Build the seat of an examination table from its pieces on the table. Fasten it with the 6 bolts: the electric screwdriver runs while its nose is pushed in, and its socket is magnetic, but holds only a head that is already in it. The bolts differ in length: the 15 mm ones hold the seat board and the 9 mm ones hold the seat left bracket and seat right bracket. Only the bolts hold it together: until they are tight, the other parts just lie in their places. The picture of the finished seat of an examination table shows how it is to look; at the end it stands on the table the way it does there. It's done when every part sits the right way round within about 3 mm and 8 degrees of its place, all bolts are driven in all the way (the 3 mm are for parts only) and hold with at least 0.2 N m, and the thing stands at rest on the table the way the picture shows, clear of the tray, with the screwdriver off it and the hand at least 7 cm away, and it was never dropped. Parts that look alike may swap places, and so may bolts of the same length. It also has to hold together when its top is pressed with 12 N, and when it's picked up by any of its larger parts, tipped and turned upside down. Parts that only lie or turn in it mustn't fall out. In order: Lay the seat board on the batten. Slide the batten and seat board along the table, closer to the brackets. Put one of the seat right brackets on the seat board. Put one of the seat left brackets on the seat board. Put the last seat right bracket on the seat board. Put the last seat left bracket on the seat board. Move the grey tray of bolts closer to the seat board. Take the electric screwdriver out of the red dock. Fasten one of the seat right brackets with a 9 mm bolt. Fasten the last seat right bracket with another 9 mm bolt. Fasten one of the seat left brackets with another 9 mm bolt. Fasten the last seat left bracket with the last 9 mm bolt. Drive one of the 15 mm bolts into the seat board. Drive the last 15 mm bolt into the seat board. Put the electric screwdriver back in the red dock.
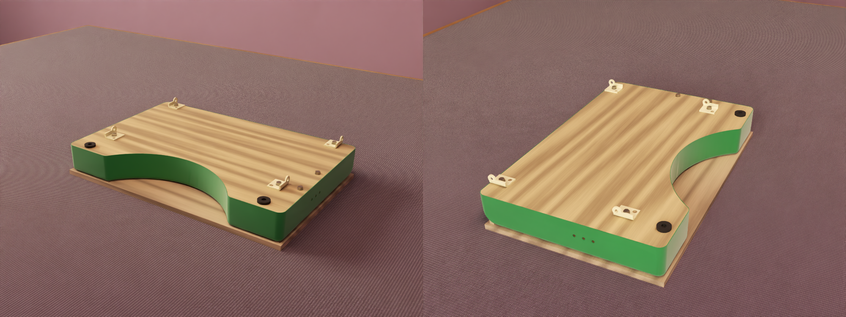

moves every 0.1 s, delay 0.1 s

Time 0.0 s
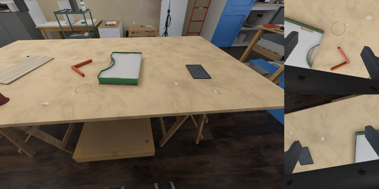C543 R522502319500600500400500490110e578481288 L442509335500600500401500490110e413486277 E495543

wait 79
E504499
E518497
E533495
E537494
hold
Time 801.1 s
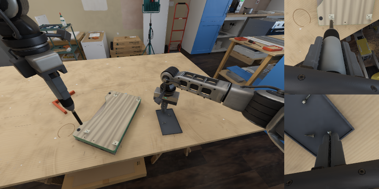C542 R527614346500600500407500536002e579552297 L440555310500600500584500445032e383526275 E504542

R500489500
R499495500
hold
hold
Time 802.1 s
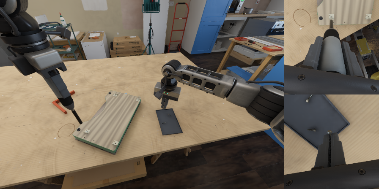C542 R527606346498600501408498538002e581549297 L441552310500600500584500445032e383525275 E504542

R487488495507521515500e521510487 L531491516e521478522
R485492494507525518500 L539494521e527474525
R484495494506525520500 L542495523e532475525
R484497493504524521500 L543495523
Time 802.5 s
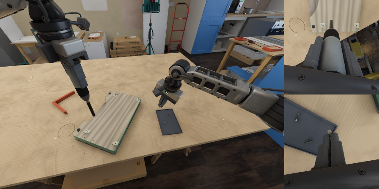C542 R521602344479597514427475563002e588552293 L455549318500600500584500445032e392516284 E504542

R484497493503524522500 L544495523
R484496493502523522500 L545495523
R484495493500522523500 L545496522
R485495493499521525500 L542497521
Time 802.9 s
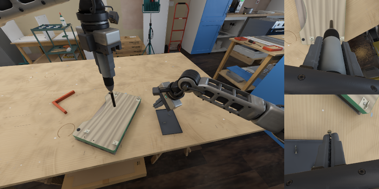C542 R513599340454583530470453583002e598562283 L476547329500600500584500446032e413510298 E504542

R485495493498520525500 L537498519
R485495493496519526500 L528498514
R485495492495517527500 L518498509
R485495492494516527500 L508499505
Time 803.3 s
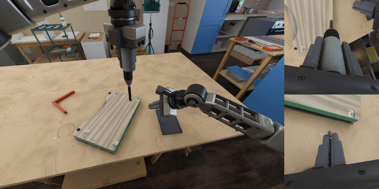C542 R508597337437566540508454588002e601569276 L488546335500600500584500445032e425508303 E504542

R485494492494515528500
R485494492493513529500 L500499500
R485494493492511529500
R481493495492509528500
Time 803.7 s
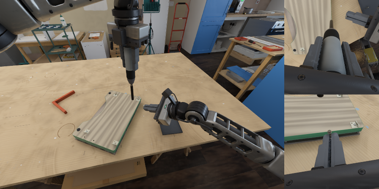C542 R501595334424542549542475587002e600580264 L489546336500600500584500445032e427508303 E504542

R478493498492507526500
R480494503495504517500
R485496506498502507500
R492498505
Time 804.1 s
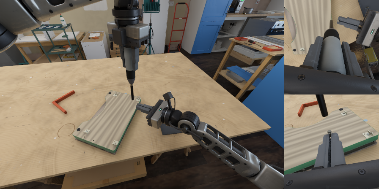C542 R493592334418522553554499584002e593590258 L489546336500600500584500445032e427508303 E504542

hold
R500500500500500500500
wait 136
L502500499
L504502499
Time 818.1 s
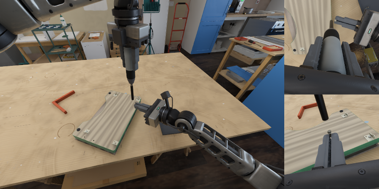C542 R492592335418522553554500584002e590591258 L489546336500600500584500445032e427508303 E504542

L506504498
L506504497
L506504497
L504503498
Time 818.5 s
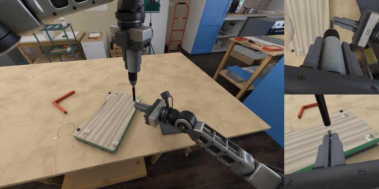C542 R492592335418522553554500584002e590591258 L491548336500600500584500445032e428509304 E504542

L502503499
L501503500
L500502500
hold
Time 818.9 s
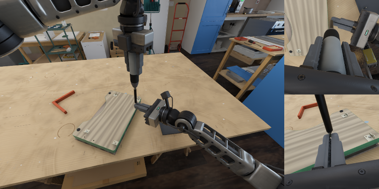C542 R492592335418522553554500584002e590591258 L492550335500600500584500445032e429510304 E504542

R500499500
L500500500
hold
L500500499500501500500
L500500499500507500500
L500500499500515500500
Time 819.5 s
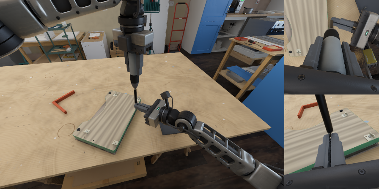C542 R492592335418522553554500584002e590591258 L492550335500600500584500445032e429510304 E504542

L500500500500519500500
L500500500500519500500
L500500499500519500500
L501500499500519500500
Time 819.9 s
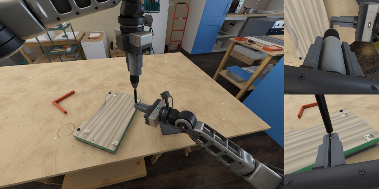C542 R492592335418522553554500584002e590591258 L492550335501600500567500426032e429511304 E504542

L501499499500520500500
L500500500500520500500
L500500500500519500500
L500500499500519500500
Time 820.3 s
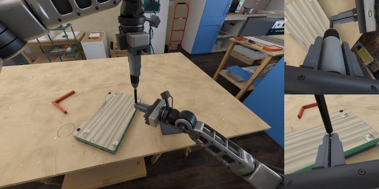C542 R492592335418522553554500584002e590591259 L492550335501600500542500409032e429512305 E504542

L500499499500519500500
L500500499500519500500
L500500500500519500500
L500500499500519500500
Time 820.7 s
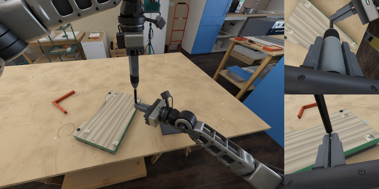C542 R492592335418522553554500584002e590591259 L492550335500600500515500401032e429513305 E504542

L500499499500519500500
L500499499500520500500
L500500500500520500500
L500500500500519500500
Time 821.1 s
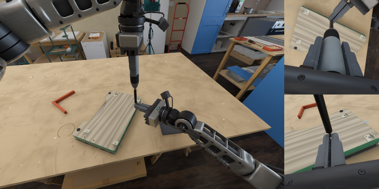C542 R492592335418522553554500584002e590591258 L492550334500600500486500401032e429513305 E504542

L500500499500519500500
L500499499500518500500
hold
L500500500500499500500
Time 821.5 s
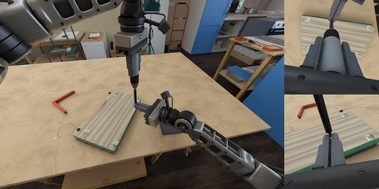C542 R492592335418522553554500584002e590591258 L492550334500600500458500409032e429514305 E504542

L500500500500494500500
L500500500500493500500
L500500500500495500500
hold
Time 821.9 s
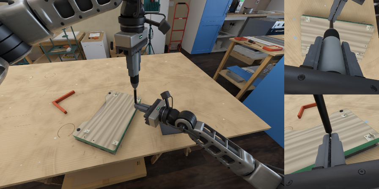C542 R492592335418522553554500584002e590591258 L492550334500600500462500407032e429514305 E504542

hold
hold
Le501508502
hold
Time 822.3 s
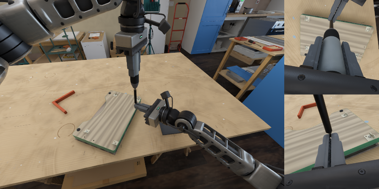C542 R492592335418522553554500584002e590591259 L492550334500600500464500407032e429514305 E504542

hold
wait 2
L500500500500498500500
L500500500500491500500
L500500500500484500500
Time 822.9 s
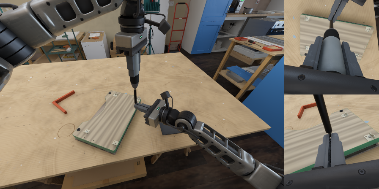C542 R492592335418522553554500584002e590591258 L492550334500600500465500406032e430516306 E504542

L500499500500481500500
L500500500500480500500
L500500501500480500500
L500500501500481500500
